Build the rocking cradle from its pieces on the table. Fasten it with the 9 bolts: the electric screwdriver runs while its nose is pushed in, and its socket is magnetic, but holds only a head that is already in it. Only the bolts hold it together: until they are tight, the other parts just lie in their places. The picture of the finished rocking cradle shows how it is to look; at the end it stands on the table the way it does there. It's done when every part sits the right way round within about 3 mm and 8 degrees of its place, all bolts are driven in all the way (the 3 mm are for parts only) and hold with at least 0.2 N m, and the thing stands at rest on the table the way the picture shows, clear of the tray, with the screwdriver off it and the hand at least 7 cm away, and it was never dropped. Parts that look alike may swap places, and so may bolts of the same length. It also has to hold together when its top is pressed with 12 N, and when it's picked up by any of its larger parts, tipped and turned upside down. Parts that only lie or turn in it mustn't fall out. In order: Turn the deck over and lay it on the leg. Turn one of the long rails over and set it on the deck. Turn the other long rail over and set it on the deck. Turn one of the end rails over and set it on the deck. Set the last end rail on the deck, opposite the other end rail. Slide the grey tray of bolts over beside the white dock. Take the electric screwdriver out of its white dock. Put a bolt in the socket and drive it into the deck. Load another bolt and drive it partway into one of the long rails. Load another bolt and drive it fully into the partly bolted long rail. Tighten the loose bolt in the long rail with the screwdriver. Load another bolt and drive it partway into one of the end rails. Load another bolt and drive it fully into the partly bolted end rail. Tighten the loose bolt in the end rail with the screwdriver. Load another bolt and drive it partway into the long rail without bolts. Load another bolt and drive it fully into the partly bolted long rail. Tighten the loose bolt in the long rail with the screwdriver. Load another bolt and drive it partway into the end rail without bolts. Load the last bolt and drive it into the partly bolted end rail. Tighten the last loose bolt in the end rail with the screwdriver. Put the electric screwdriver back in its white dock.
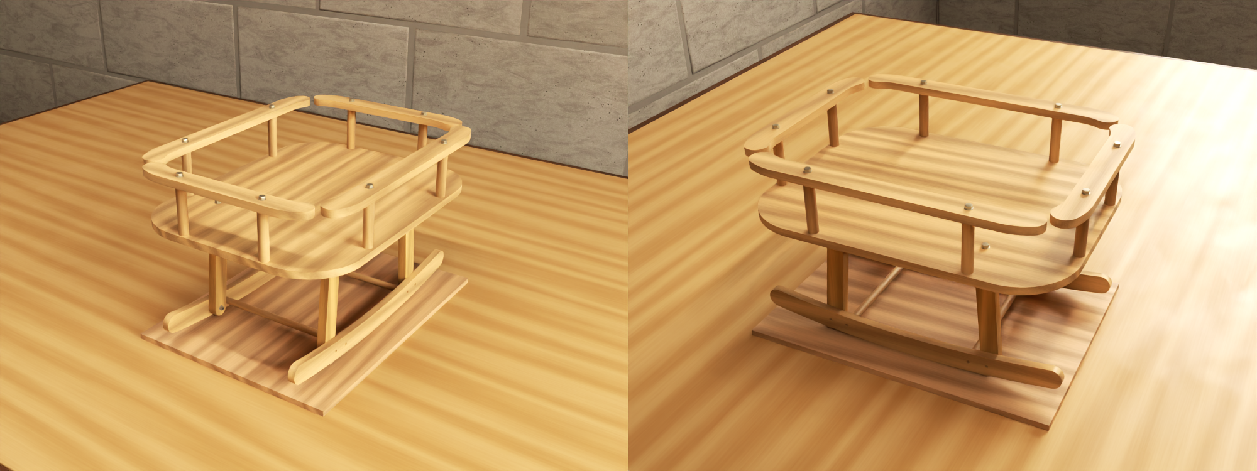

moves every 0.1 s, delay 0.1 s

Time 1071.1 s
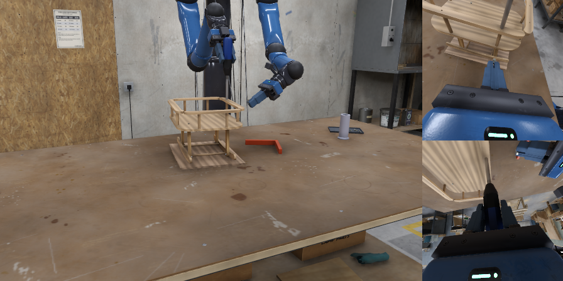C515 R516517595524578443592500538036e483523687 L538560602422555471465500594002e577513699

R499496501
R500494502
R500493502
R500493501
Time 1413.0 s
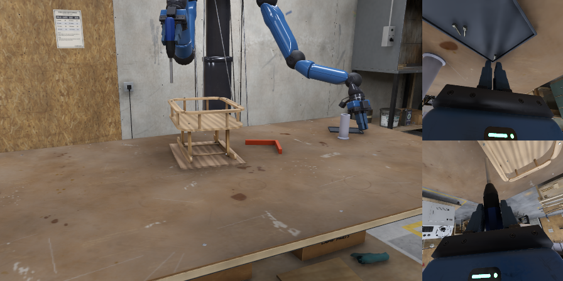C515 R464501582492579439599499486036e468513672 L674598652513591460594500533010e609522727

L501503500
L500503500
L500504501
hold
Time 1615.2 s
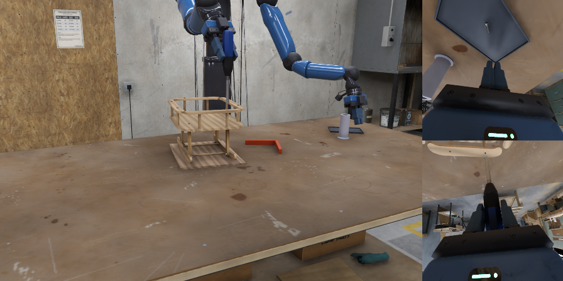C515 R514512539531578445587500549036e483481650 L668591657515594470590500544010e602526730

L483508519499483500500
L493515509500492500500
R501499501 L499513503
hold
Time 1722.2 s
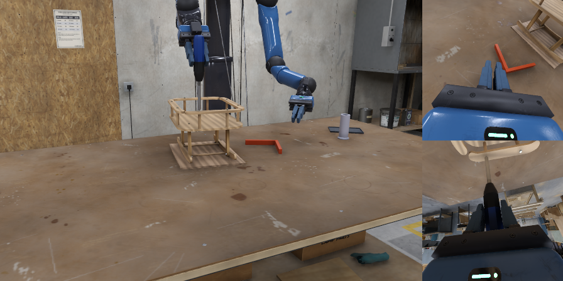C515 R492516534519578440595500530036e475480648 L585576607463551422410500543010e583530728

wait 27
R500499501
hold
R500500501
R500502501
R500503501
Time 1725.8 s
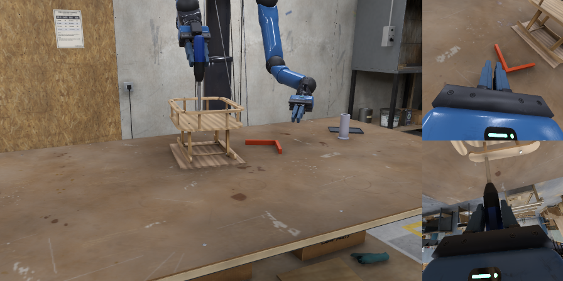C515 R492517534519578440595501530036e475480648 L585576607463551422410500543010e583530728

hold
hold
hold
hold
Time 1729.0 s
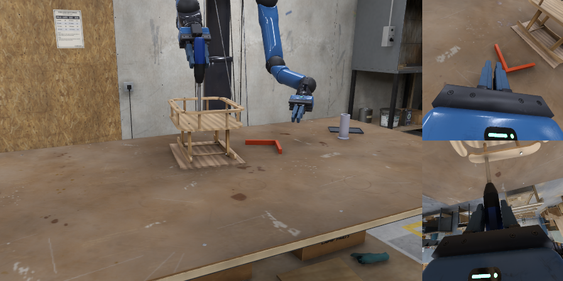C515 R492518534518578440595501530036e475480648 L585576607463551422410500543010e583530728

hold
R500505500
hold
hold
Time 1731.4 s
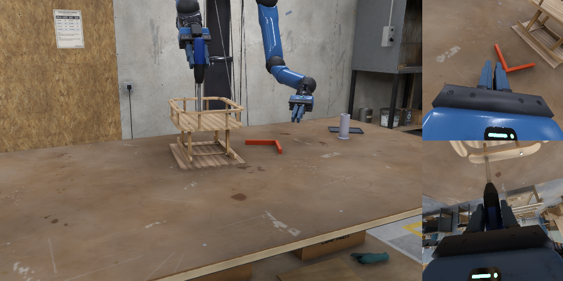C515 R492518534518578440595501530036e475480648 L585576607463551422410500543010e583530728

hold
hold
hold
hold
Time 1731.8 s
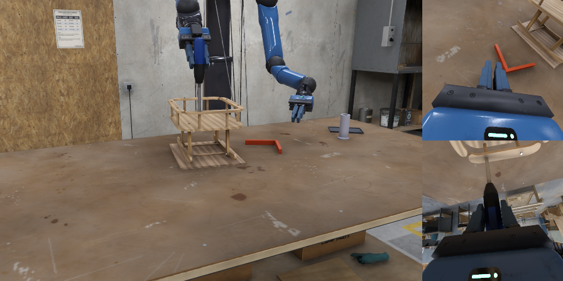C515 R492518534518578440595501530036e475480648 L585576607463551422410500543010e583530728

R500501500500498500500
R500498501500494500500
R500497500
R500497500
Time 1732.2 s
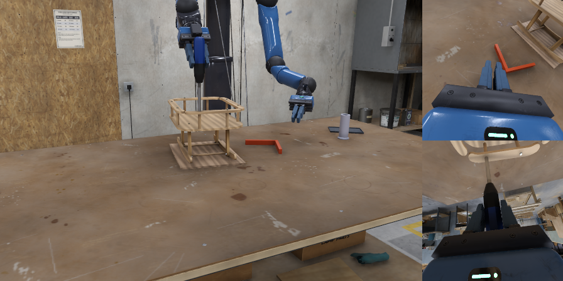C515 R492517534522578441594501535036e474480648 L585576607463551422410500543010e583530728

R500495501500499500500
R501494501
R501492501
R500490501
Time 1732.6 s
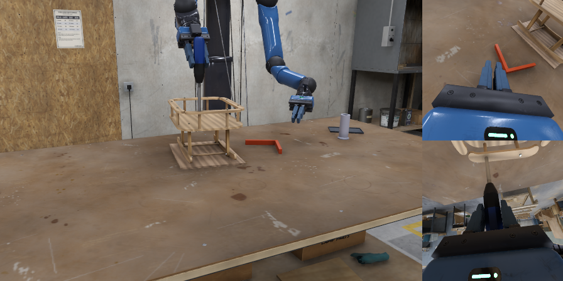C515 R492517534522578442593501536036e474479648 L585577607463551422410500543010e583530728

R500493501
hold
hold
hold
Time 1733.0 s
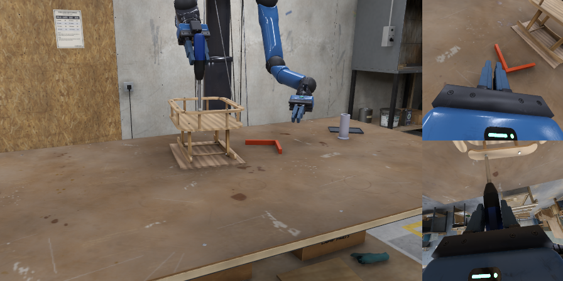C515 R492515534522578441593500536036e474479648 L585576607463551422410500543010e583530728

hold
hold
hold
hold
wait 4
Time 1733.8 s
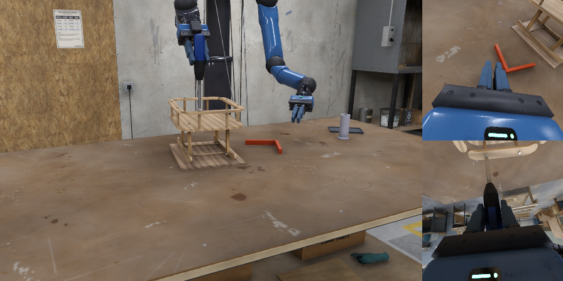C515 R492515533522578441593500536036e474479648 L585576607463551422410500543010e583530728

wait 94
R501496501
R506489503500499500500
R514482505500496500500
R530482508499492500500
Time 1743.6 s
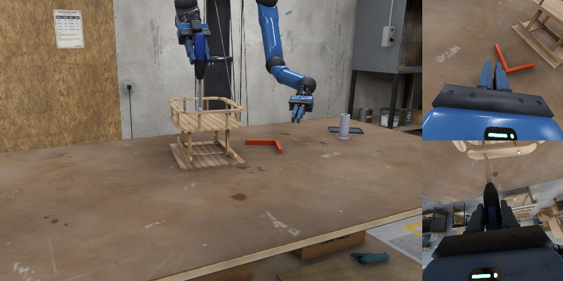C515 R494513534523578442593500537036e475478647 L585576607463551422410500543010e583530728

R543486511499488500500
R544496512500487500500
R536504511500489500500
R521512508500494500500
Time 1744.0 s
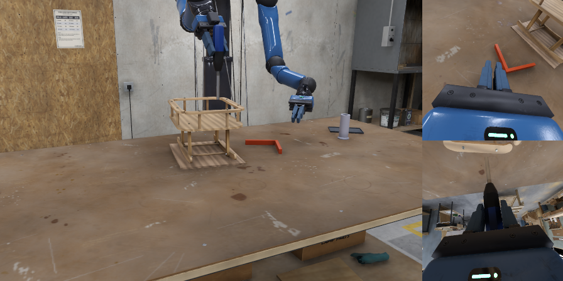C515 R511509539532578446585501553036e481479648 L585576607463551422410500543010e583530728

R507514504500498499500
R500509501
hold
R499499501
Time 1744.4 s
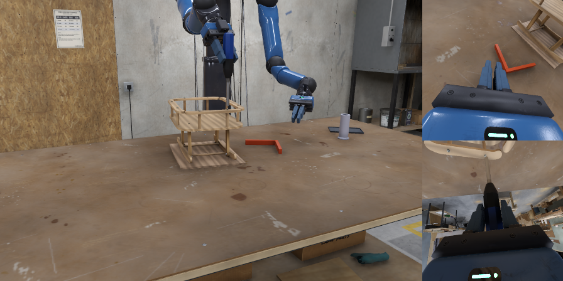C515 R515515540535578448583500556036e482480649 L585576607463551422410500543010e583530728

R500499501
hold
hold
hold
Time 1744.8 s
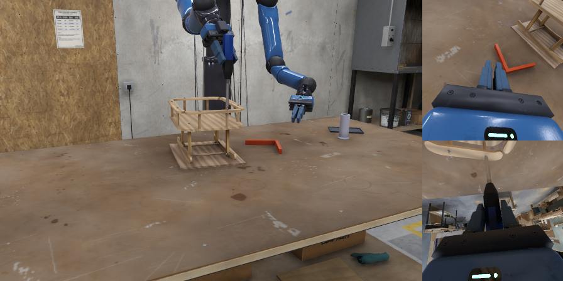C515 R515515540535578448583500556036e482480649 L585576607463551422410500543010e583530728

R500498501
hold
hold
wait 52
R500499500
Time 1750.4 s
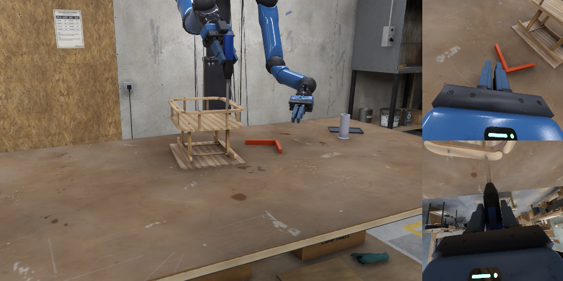C515 R515515540535578448583500556036e482480649 L585576607463551422410500543010e583530728

R500500500
R499502500
R499502500
R499501500
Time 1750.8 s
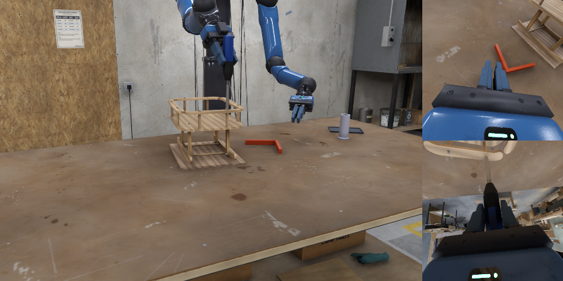C515 R515517539535578448583500556036e482480649 L585576607463551422410500543010e583530728

R500501500
R500501501
R500501500
R500503500
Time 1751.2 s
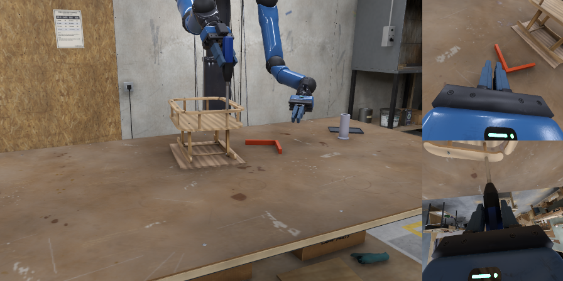C515 R515517539535578448583500556036e482479649 L585576607463551422410500543010e583530728

R500504500
R500505500
R500505499
R500506499
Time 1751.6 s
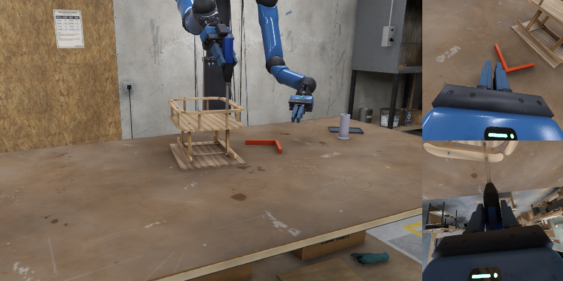C515 R515517539535578448583500556036e482479649 L585576607463551422410500543010e583529728

R500506500
hold
R500506500
L500500499
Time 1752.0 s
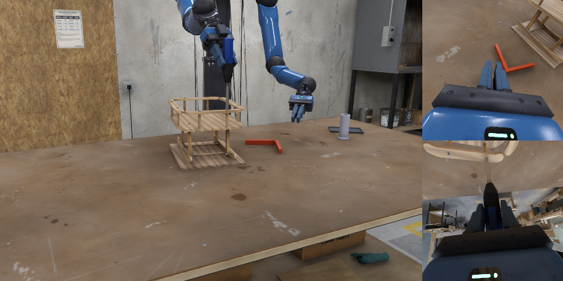C515 R514518539535578447583500556036e482480649 L585576607463551422410500543010e583530728

hold
hold
R501506500
hold
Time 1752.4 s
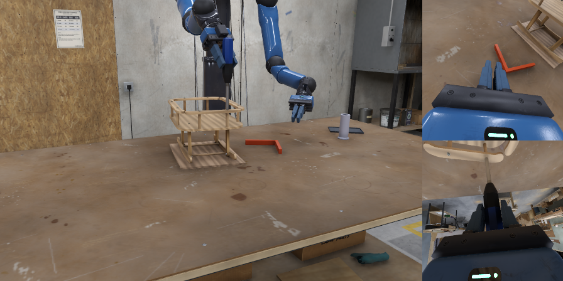C515 R515518539535578447583500556036e482480649 L585576607463551422410500543010e583530728

hold
hold
hold
hold
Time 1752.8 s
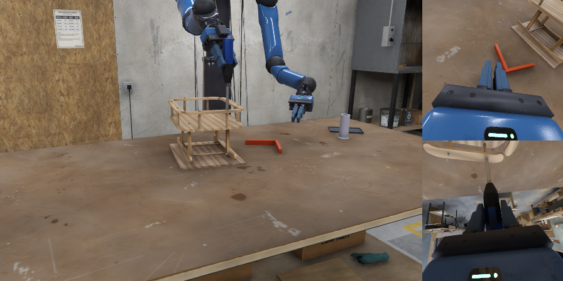C515 R515518539535578447583500556036e482480649 L585576607463551422410500543010e583530728

hold
hold
hold
hold
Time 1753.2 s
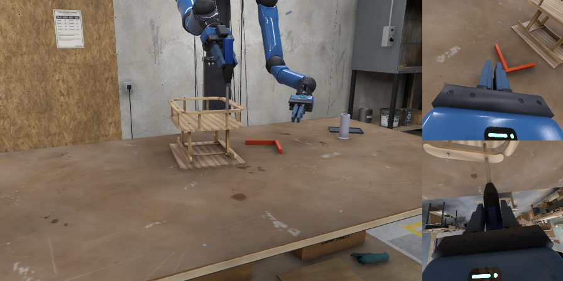C515 R515518539535578447583500556036e482480649 L585576607463551422410500543010e583530728

hold
hold
hold
R500505500500500500500
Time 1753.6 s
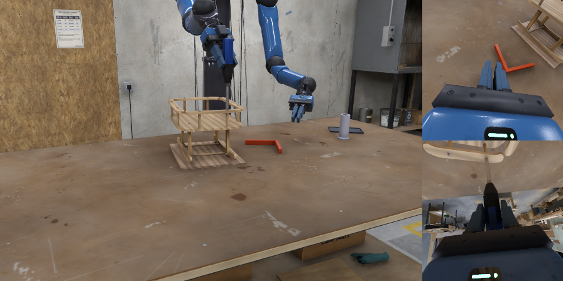C515 R515518539535578448583500556036e482480649 L585576607463551422410500543010e583530728

hold
hold
hold
hold
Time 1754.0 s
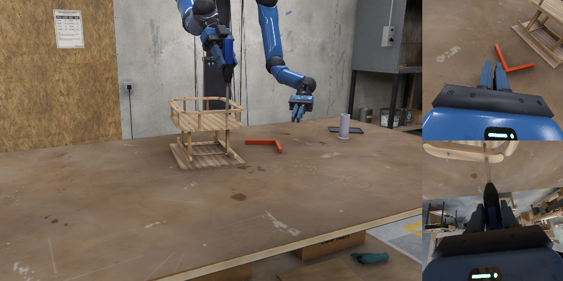C515 R515518540535578447583500556036e482480649 L585576607463551422410500543010e583530728

hold
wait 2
R500503499500498500500
R501499500500494500500
R500497500500494500500
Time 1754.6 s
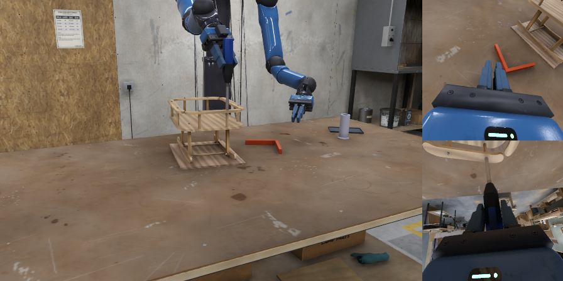C515 R515517540537578449581500559036e481478648 L585576607463551422410500543010e583530728

R500497500
R500496500
R500494500
R500493501
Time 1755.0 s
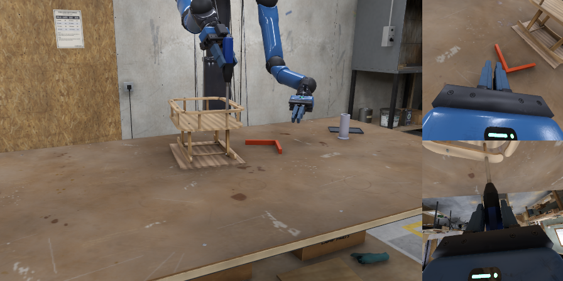C515 R515517539538578451579500561036e481477648 L585576607463551422410500543010e583530728

R500492500
R500495501499500500500
hold
hold
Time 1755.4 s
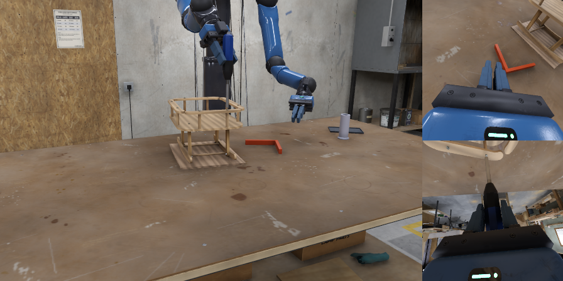C515 R515515539538578450579500561036e481477648 L585576607463551422410500543010e583530728

hold
hold
hold
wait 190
R502492502 L506496502500500497500
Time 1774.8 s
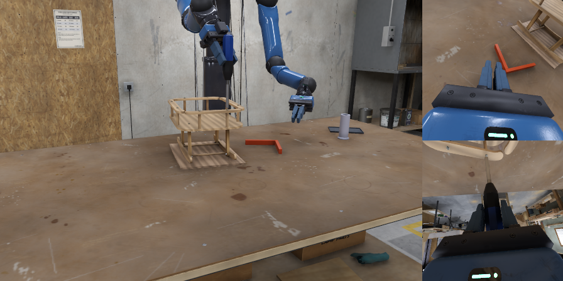C515 R515516539538578450579500561036e481477648 L585576607463551422410500543010e583530728

R505482503 L517492505499500490500
R516479508500498500500 L530487509499500484500
R533484515500495500500 L540482513499499479500
R544493519500494500500 L546478515499498476500
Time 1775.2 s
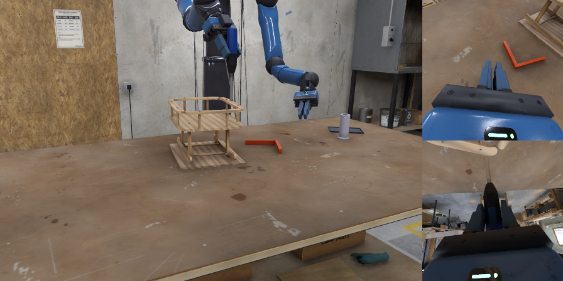C515 R522509542540578452577500564036e484478649 L597571610476558422412521543010e583531732

R546500521500494500500 L547476516500496476500
R544504522500493500500 L546475518501495477500
R543507522499493500500 L545474520501494478500
R542509524499493499500 L543473522501493479500
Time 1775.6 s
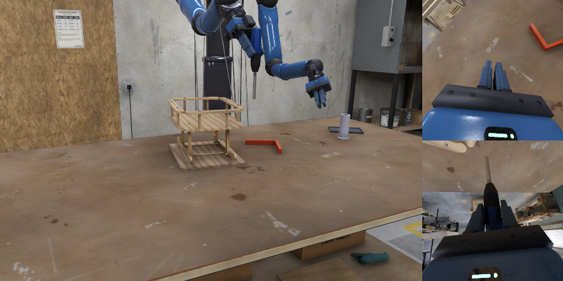C515 R543511552544578456570501571036e493483653 L618560618503562422422551537010e583532737

R542510526500494499500 L541472525502492480500
R542511528500494500500 L538472526502491481500
R542512529500493500500 L534472526501491483500
R539512529500493500500 L528476523501493487500
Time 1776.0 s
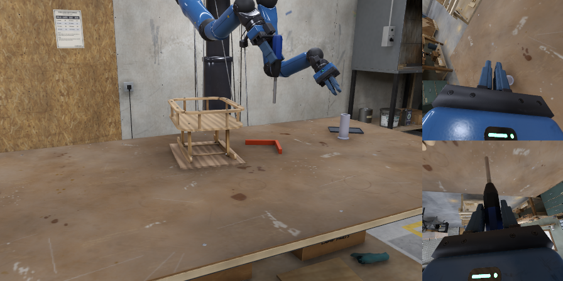C515 R561517564549578460563501578036e501489659 L635548630530560426435570530010e581534743

R536511530500493500500 L521481517501494490500
R535509531500494499500 L513489511501496494500
R536510534500494499500 L505495505
R536510536500493500500 L501498501500499499500
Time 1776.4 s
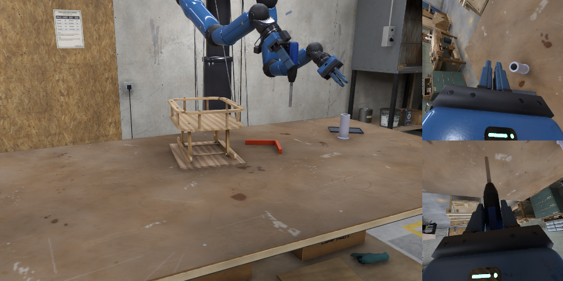C515 R578522578553578465555500584036e507494666 L641543635540557428441576528010e581534744

R534510539500493500500
R530511539500493500500
R527511537500494500500
R522509532500495499500
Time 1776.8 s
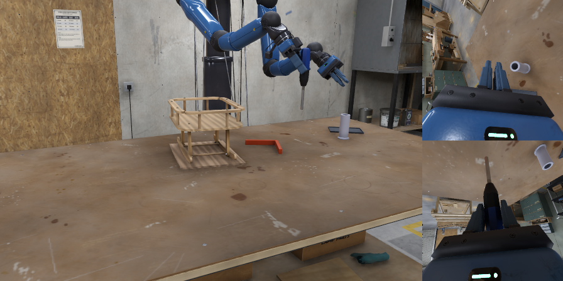C515 R592528595555578471546501589036e512500675 L642543635541557429441576527010e581534744

R516506525500496499500
R510503516
R504500507500499500500
hold
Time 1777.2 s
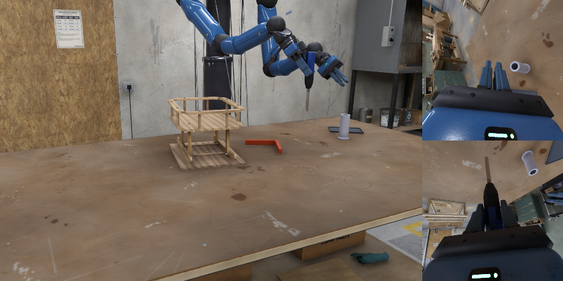C515 R597530603557578473542500591036e513503679 L641543635541557429441576527010e581534744

hold
hold
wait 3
B500501501
B499506507
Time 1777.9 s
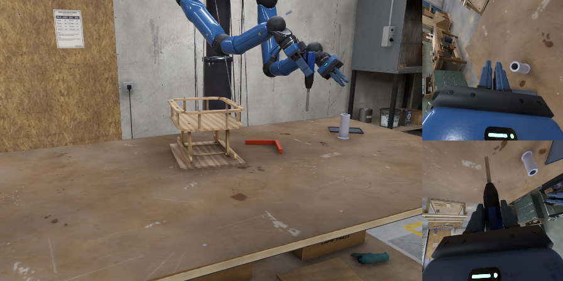C515 R597530603557578473542500591036e513503678 L641543635541557429441576527010e581534744

L500500501 B498517519
B496529531
B495538539
B494540542
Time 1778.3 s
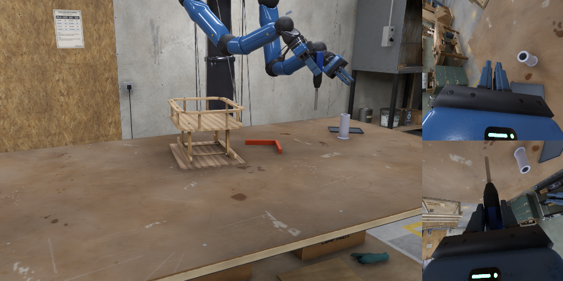C515 R615530611559577478536500593036e531503683 L657542647546557432440576523010e593534754

B495536539
B496527530
B498515517
hold
